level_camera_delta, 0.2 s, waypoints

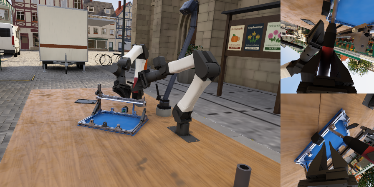R -59 318 1238, 14 82 -56, 66 -50 -57, 13. L -16 235 1188, -90 36 24, -26 1 -97, 31. Camera 408, 1 21 98, 100 -5 0

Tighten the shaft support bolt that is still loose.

R500500500500500500500 L500500500500500500490
